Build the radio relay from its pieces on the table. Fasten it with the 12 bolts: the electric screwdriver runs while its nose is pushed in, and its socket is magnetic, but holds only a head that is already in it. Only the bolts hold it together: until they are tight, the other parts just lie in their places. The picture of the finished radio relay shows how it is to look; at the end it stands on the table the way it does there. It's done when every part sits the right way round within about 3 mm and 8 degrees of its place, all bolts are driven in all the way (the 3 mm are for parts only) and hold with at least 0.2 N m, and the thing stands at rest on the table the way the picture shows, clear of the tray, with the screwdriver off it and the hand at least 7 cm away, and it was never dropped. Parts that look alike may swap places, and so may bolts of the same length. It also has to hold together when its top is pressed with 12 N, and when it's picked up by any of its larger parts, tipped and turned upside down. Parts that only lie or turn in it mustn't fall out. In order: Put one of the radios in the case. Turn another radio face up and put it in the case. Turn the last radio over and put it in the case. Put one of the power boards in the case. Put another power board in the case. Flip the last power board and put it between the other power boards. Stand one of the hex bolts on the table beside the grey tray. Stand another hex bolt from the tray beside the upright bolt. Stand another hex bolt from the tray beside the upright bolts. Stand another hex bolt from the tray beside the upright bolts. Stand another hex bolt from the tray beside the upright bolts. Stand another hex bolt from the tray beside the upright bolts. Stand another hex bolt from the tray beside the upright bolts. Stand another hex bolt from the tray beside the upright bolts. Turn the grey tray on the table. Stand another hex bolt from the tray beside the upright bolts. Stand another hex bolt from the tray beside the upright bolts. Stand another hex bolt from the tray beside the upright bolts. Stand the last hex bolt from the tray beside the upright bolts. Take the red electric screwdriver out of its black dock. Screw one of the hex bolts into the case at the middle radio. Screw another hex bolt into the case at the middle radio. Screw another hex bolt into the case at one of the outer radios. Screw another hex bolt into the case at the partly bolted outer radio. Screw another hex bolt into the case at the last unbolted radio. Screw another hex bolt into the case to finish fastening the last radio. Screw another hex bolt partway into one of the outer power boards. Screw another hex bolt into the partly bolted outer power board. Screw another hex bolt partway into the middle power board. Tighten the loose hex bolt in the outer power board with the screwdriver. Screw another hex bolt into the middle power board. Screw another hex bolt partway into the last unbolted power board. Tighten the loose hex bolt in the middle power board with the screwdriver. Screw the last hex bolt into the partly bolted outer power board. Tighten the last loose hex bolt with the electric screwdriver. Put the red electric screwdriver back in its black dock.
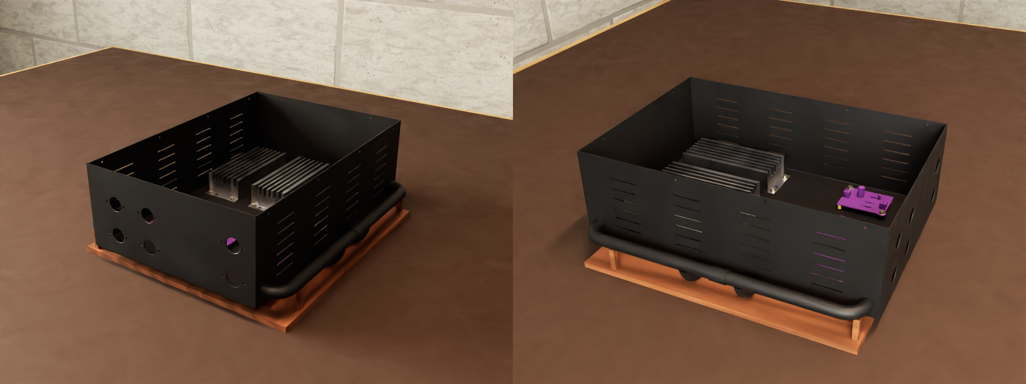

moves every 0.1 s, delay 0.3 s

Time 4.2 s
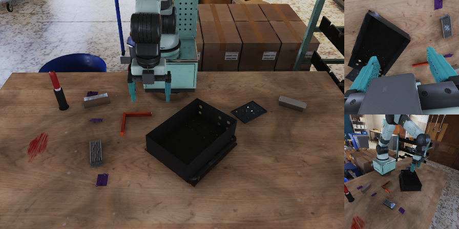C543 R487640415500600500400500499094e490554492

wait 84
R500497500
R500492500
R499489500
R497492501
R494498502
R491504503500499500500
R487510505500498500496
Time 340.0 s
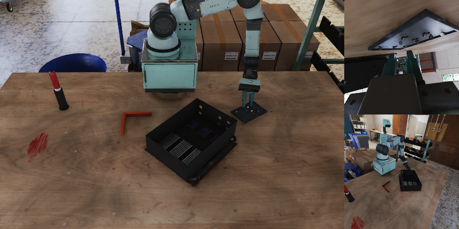C543 R592718496485557420598500482021e580605547

R501506499
R500506500
R500505500
R500504500500500500503
R500503500
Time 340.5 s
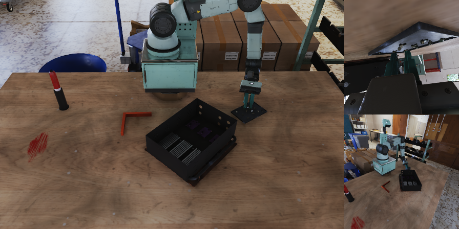C543 R592721496482557420598500478014e581608545

R499503500
R500502500500500500495
R500502500
R500502500
R500500500
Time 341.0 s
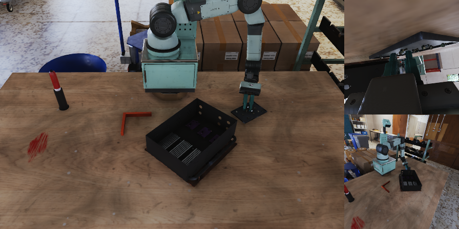C543 R592723496482557420598500478017e582610545

hold
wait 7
R499500501
hold
R499500501
hold
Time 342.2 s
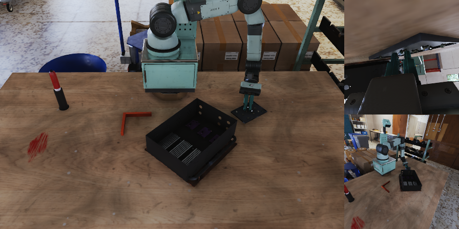C543 R592723496482557420598500478012e582610545

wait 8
R500500499
hold
hold
hold
hold
hold
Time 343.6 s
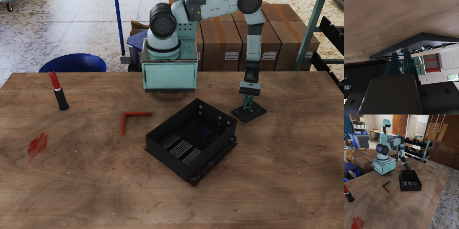C543 R592723496482557420598500478012e582610545

hold
R501500500500500500496
hold
R500500500500500500496
R499500500500500500497
hold
R500500500
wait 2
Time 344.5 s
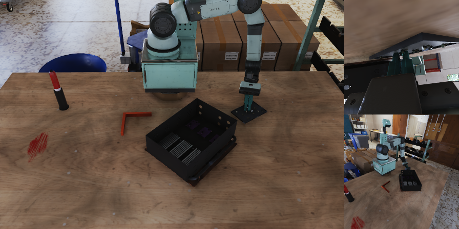C543 R592723496482557420598500478006e582610545

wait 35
R500495501
R501488502501500500500
R501485504503502499500
R501487506505503498500
R501489510508505498500
R501490513510506498500
R501490514511507497500
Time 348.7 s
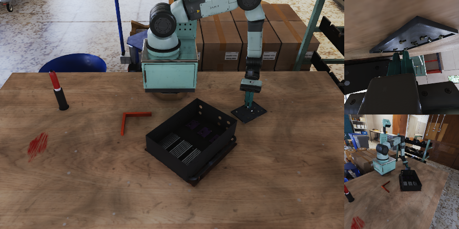C543 R592719497481560422597500476006e581606545

R501489517513508496500
R501489519514509495500
R500490520515510494500
R500492522516510493500
R501493522516510493500
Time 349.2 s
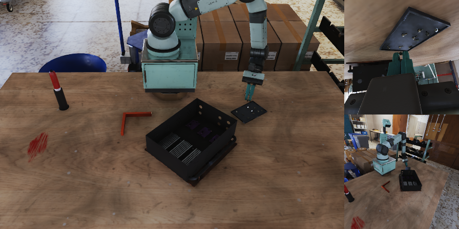C543 R593713504477574437594500465006e577595538

R501495521515510493500
R501496521514510492500
R501498522514510491500
R501500522514510491500
R500501522514510490500
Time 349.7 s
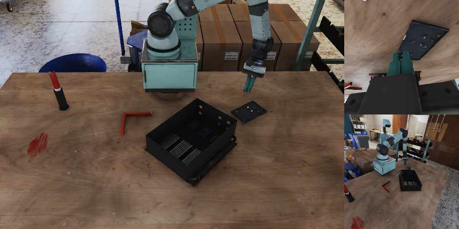C543 R593709516478591464586500449006e570585528

R500503522513509490500
R500504522513509490500
R500506523513510489500
R500508522512510488500
R500510522511510488500
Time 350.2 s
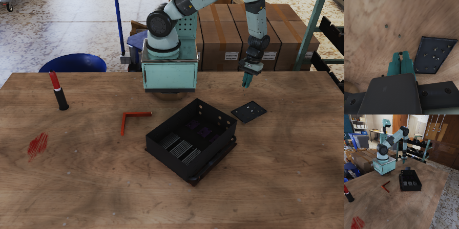C543 R593710527491599489577500436006e565579521

R500511522511509488500
R500512521511509489500
R500511518509508490500
R500510516507507491500
R500509513505505492500
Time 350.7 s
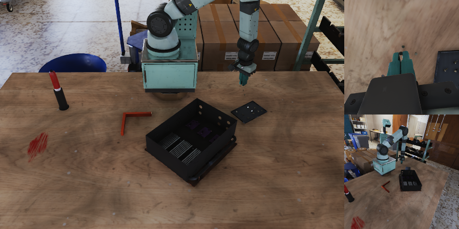C543 R593715538511599509565500424006e565578524

R500510509504504494500
R500512506503503496500
R500514503
R500511501500500499500
R500505501500500499500
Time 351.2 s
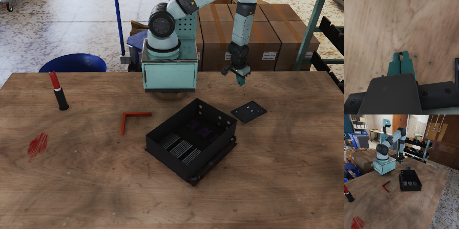C543 R593720545526595518556500417006e570582535

hold
hold
hold
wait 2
R500502500
R500503500
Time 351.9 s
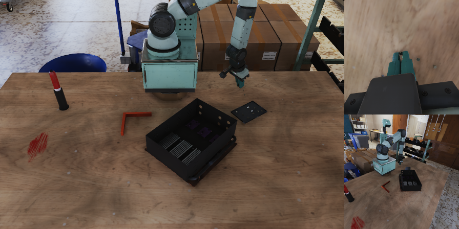C543 R593723546527594518555500417006e572586537

R500504500
R500503500
R500503500
R500503500
R500503500
R500503500
